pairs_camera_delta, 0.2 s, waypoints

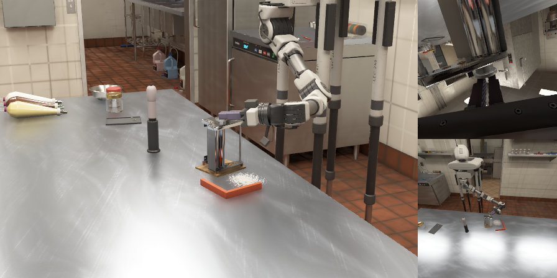R 46 -73 1756, -92 1 38, -37 27 -89, 6. Base. Camera 648, -1 -95 -30

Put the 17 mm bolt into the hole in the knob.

position x=+0 y=+0 z=+0 rotation rx=+0.0 ry=+0.5 rz=-0.6 grip=+15 | base forward=+0 left=+0 turn_left=+0.0
